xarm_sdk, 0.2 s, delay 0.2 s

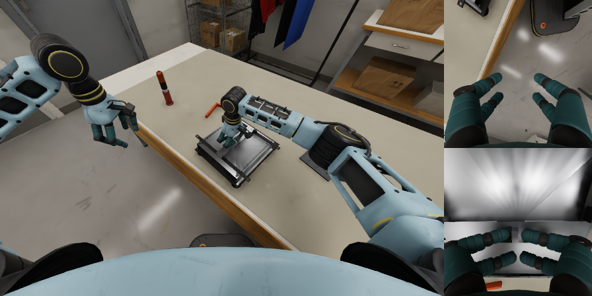R 523 -42 81, 1 -2 -100, -70 71 -2, 14, tips 19 -18 107, 19 12 104, -19 10 104, -19 -10 104. L 422 304 250, 0 1 -100, -98 18 0, 50, tips 19 33 131, 19 -33 131, -19 -33 131, -19 33 131. Base. Head 0 55. Camera 126 1 604, 57 0 -82, 0 -100 0
right.set_servo_cartesian([522.6, -42.1, 81.2, -178.7, -0.4, -135.3])
right.set_gripper_position(107)
right.move_thumb(18.6, -18.5, 107.0)
right.move_index(18.6, 11.7, 103.8)
right.move_middle(-18.6, 9.9, 103.6)
right.move_ring(-18.6, -9.7, 103.7)
left.set_servo_cartesian([422.2, 303.8, 250.2, 179.9, 0.3, -100.2])
left.set_gripper_position(379)
left.move_thumb(18.5, 33.0, 131.2)
left.move_index(18.6, -33.0, 131.4)
left.move_middle(-18.6, -33.3, 131.2)
left.move_ring(-18.6, 33.3, 130.8)
base.move(0.0, 0.0, 0.0)
head.move(0.0, 55.1)

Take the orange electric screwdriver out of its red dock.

right.set_servo_cartesian([544.6, -18.7, 119.6, -179.4, 0.0, -134.9])
right.set_gripper_position(164)
right.move_thumb(18.6, -19.5, 109.0)
right.move_index(18.6, 18.8, 108.8)
right.move_middle(-18.6, 18.9, 108.6)
right.move_ring(-18.6, -18.7, 108.7)
left.set_servo_cartesian([421.6, 303.8, 250.5, 179.9, 0.3, -100.2])
left.set_gripper_position(382)
left.move_thumb(18.3, 33.4, 131.0)
left.move_index(18.6, -33.2, 131.4)
left.move_middle(-18.6, -33.5, 131.4)
left.move_ring(-18.6, 33.1, 131.2)
base.move(0.0, -0.1, 0.0)
